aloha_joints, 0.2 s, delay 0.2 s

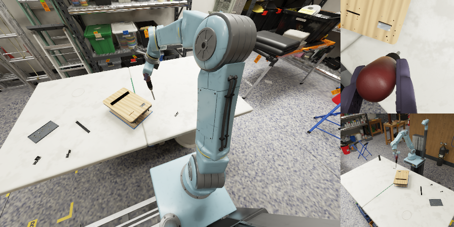R joints 18 20 28 93 -6 62 100, 583 88 328, 24 33 -91, 90 -43 8, 34. Torso joints 460. Base. Camera 12 159 681, 59 -21 -78, -34 -94 0
[0.309, 0.344, 0.482, 1.628, -0.113, 1.078, 1.750, 0.48, 0.460, 0.000, 0.000, 0.000]

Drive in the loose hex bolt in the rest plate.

[0.218, 0.359, 0.450, 1.643, -0.024, 0.963, 2.004, 0.36, 0.460, 0.000, 0.000, 0.000]
